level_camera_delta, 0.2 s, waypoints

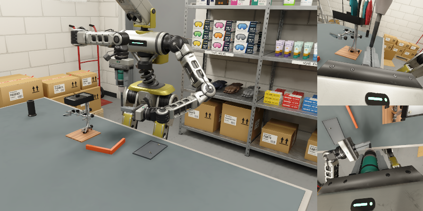R -171 331 1271, -1 100 -1, -88 -1 47, 34. L -163 460 1266, -92 -1 40, 40 0 92, 1. Base. Camera 595, 1 33 94, 100 -2 0

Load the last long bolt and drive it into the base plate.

R500498500500500500466 L500501500500500500499
